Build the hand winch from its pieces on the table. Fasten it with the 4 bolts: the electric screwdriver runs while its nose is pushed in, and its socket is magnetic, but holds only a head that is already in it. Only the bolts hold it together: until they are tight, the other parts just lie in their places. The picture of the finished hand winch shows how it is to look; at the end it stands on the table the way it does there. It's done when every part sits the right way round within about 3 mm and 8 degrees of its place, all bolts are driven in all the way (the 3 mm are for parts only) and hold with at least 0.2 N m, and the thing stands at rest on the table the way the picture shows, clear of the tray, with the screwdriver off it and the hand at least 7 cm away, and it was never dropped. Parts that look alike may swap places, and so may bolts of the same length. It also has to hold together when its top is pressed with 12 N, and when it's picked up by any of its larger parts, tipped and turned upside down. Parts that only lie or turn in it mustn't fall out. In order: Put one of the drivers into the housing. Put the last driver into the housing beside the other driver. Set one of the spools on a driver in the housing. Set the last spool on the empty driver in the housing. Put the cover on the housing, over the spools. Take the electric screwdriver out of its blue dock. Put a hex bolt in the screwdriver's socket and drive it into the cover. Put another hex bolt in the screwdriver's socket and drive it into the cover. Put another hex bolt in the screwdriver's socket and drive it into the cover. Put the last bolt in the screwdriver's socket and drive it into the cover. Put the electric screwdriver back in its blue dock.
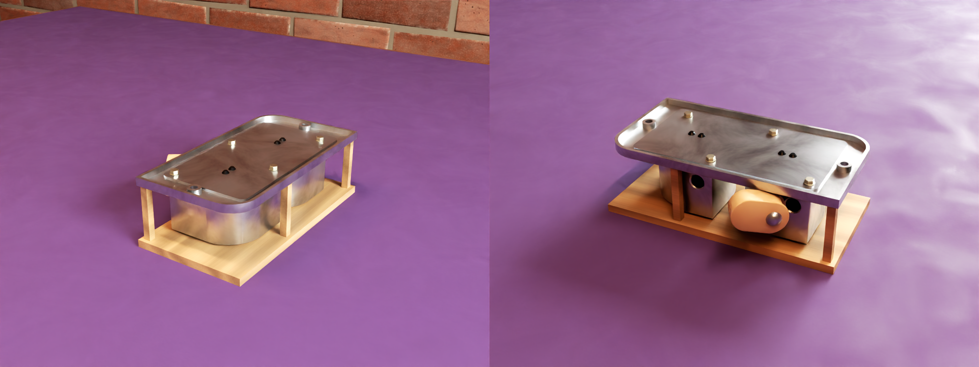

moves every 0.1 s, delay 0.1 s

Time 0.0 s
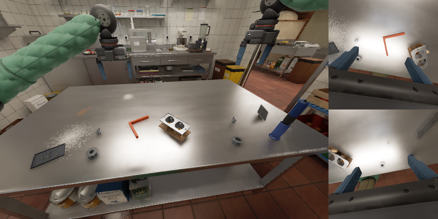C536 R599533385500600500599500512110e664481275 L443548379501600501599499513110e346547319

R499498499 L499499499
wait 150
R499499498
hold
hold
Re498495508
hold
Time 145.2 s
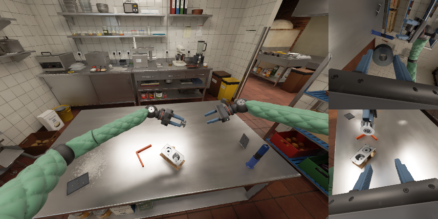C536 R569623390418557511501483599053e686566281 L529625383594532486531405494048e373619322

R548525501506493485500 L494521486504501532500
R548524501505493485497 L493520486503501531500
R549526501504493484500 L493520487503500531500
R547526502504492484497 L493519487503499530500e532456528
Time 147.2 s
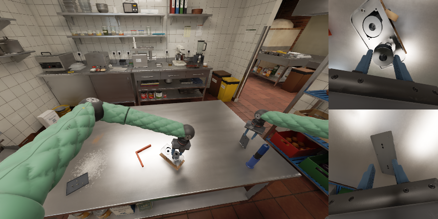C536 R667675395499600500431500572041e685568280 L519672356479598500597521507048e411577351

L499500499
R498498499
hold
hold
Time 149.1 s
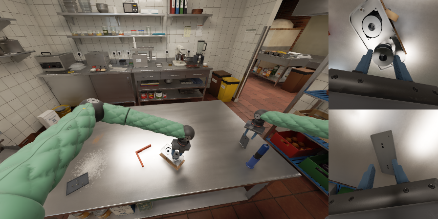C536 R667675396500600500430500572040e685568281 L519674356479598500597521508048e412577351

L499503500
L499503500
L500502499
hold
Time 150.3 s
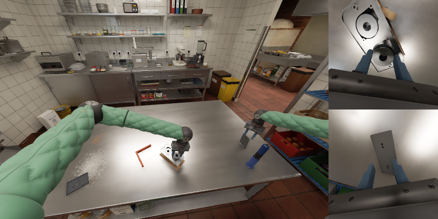C536 R667675396500600500430500572040e685568280 L520677357486599500599514508048e409580350

L498500498500500491500
L498500499500500493500
L498500499500500494500
L498501499
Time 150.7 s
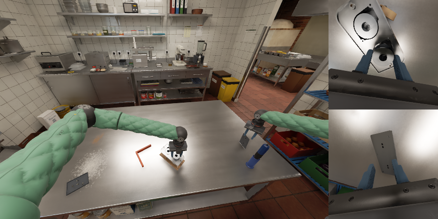C536 R668675396500600500430500572040e685568281 L519678357498600500600502508048e401584347

L498502499
L499503499
L499503499e506502501
L500502499497500500500
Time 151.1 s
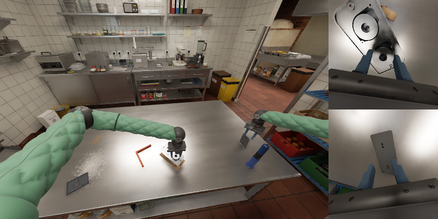C536 R668675396500600500430500572040e685568281 L519679357501600500600499508048e398586346

L500500501495500499500
L500501501494500499500
L499500501495500500500
L499500499497500500500
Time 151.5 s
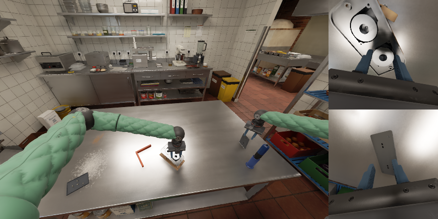C536 R667676396500600500430500572040e685568281 L519681357502600493600499508048e399587346

hold
L498499498
hold
L499499498501500500500
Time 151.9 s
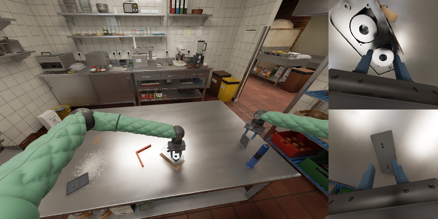C536 R667675396500600500430500572040e685568281 L519681357502600491600499508048e399588346

L500500498503500500500
L500500498504500500500
L500500497504500500500
L500500497504500500500
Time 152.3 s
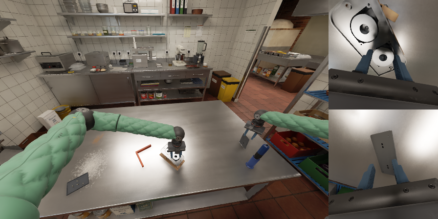C536 R668675396500600500430500572040e685568281 L519681357501600494600499508048e399587346

L499500498504500500500
hold
hold
hold
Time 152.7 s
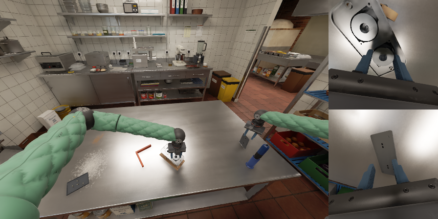C536 R668675396500600500430500572040e685568281 L519682357501600500600499508048e399587346

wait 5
L499500498500500500514
L499499498500500500506
hold
hold
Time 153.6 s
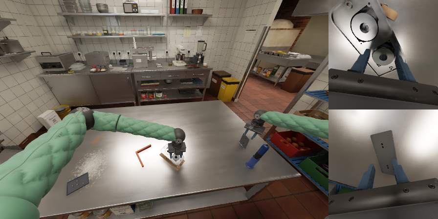C536 R667675396500600500430500572040e685568281 L519682357501600500600499508056e399587346

hold
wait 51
L499497499
L499494499
L500491499501500500500e504495502
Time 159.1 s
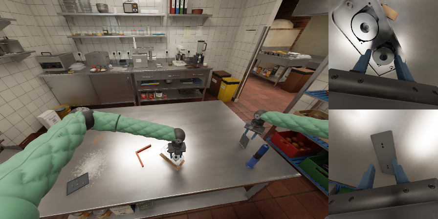C536 R668675396500600500430500572040e685568281 L519681357501600499600499508054e399587346

L500489498
L499491498501500500500
hold
L499498499
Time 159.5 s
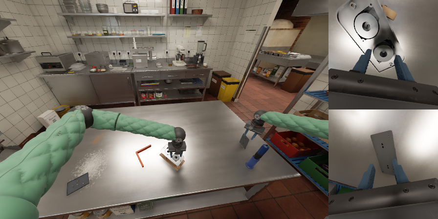C536 R668676396500600500430500572040e685568281 L519678356501600501600499508054e399584347

L500498499500500500466
hold
L499499499
L499499499
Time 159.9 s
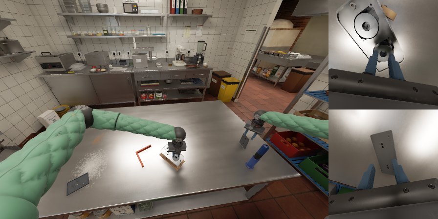C536 R668676396500600500430500572040e685568281 L519678356501600501600499508025e399584347

hold
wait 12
L499501499
L499503499
L500504499
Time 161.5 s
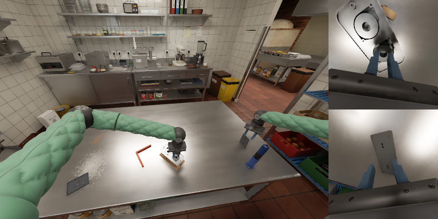C536 R667676396500600500430500572040e685568281 L519678356501600501600499508020e399584347

L500504499
L499504499
L499503499
L499502499
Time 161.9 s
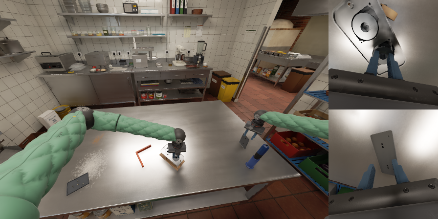C536 R667676396500600500430500572040e685568281 L519681357501600501600499508020e399586347

L500502498
L499502499
L499502499
L499498499
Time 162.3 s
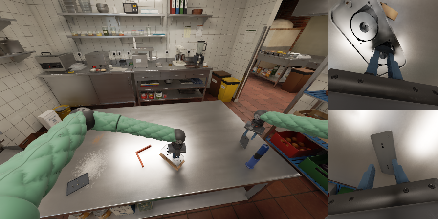C536 R667676396500600500430500572040e685568281 L519682356501600501600499508021e399587346

hold
hold
hold
hold
hold
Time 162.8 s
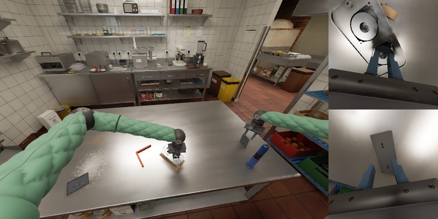C536 R667676396500600500430500572040e685568281 L519682356501600501600499508020e399587346

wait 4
L499498499
L499495499
L499492499
L499490499
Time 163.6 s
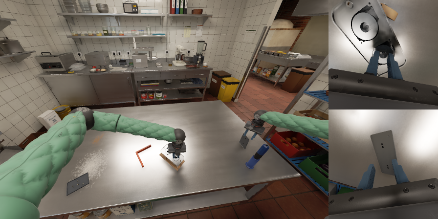C536 R667676396500600500430500572040e685568281 L519681356501600501600499508020e399587346

L499491499500500500504
L499494499
L500498499500500500530
hold
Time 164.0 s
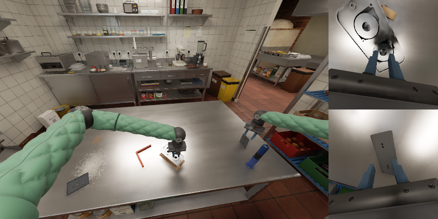C536 R668676396500600500430500572040e685568281 L519678356501600501600499508024e398585347

L499499499
hold
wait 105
L499498499
R499500499 L499495499
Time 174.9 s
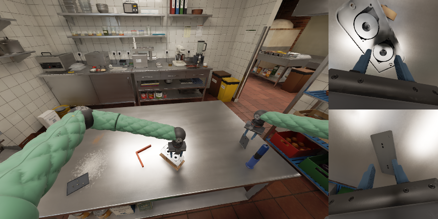C536 R667676396500600500430500572040e685568281 L519679356501600501600499508054e398585347

R500503499 L498491499
R501509498500499500500 L493486498
R501513498 L484484496
R500512498500499500500 L470487493500498499500e475491493
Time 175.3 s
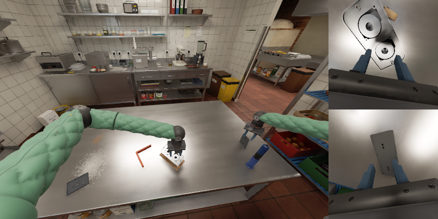C536 R668678395500600499430500571040e685569282 L518675356501600501600499508054e397584346

R500508499 L458492490500497499487
R499504499 L452496489500498500500
R499502498 L449498489500498500482e459496482
L448499489500497500500
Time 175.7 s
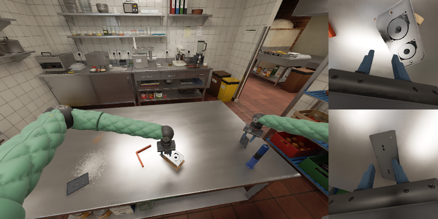C536 R668683395500600499429501571040e684570283 L499672352501600501599498511036e381580341

R500499499 L449499489500497501496
L450498490500497501500e461493476
L448499489500497500496
L448499488500498500500e460493470
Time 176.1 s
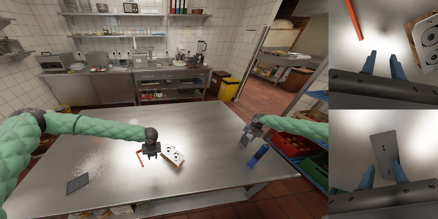C536 R669683395500600499429500571040e684570283 L477671348501600501599499516028e361577330

L449499488499498500496
L449498489500497500500
L450499489500497500496e465493466
Re496503509 L448498489500497501500
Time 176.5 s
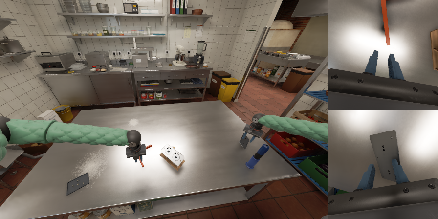C536 R669684396500600499429500571040e685570284 L455671344502600501598498520020e342574314

L449497489500497501496
L448498488500498500500
L447501487499498500496
L450499489500497500500
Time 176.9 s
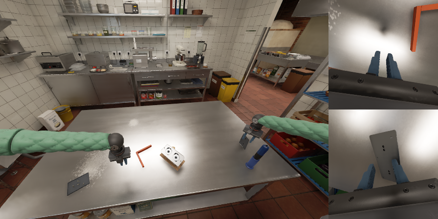C536 R669685396500600499429501570040e684571284 L433672339501600501597498523012e326570295

L451498490500497500497e477492459
L450499489500497500500
R500499499 L450499489
L450499489500498501500
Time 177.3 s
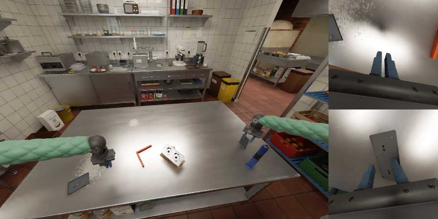C536 R669684396500600499429500571040e685571284 L414672335502600501596498527009e315567274

L450498490500497501500e486493459
Re497503507 L450499489500497500500
L448499488500497500500
L449499488500497500500e491497459
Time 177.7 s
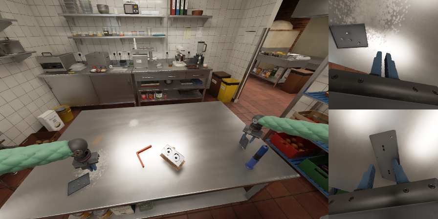C536 R670685396500600499429501571040e685571285 L390672330501600501595498531009e307565252

Re498502506 L448497489500497500500
L452499489500498500500
L460499491500498501500
L474500494
